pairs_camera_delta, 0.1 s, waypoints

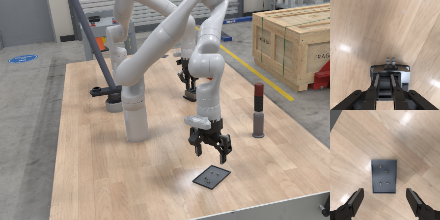R 149 150 1263, 9 91 41, -76 -21 61, 85. L 126 -125 1909, 8 91 41, 84 -29 46, 22. Camera 753, -9 -91 -41

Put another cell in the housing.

R: position x=-1 y=+0 z=-1 | L: position x=+2 y=-20 z=-5 rotation rx=-0.6 ry=-0.2 rz=-0.2 grip=+40
